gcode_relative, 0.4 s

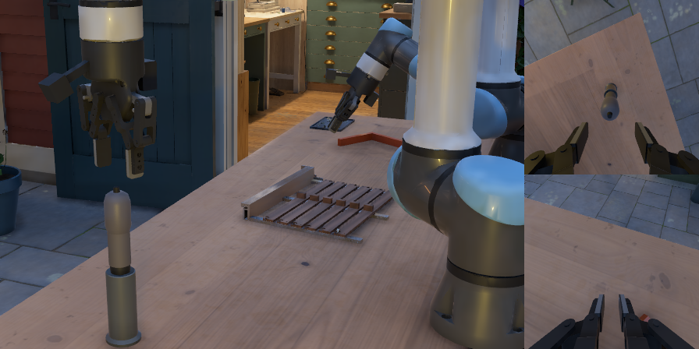R 516 -401 79, 48 20 -86, 37 -93 -1, 20. L 511 643 256, 0 0 -100, 92 -39 0, 63. Camera 13 1418 513, 35 -89 -29, -93 -37 1

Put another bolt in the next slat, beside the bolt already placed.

T1 G91 G1 X25.6 Y-90.2 Z-0.7 A3.2 B-7.8 C-10.3 S20.0
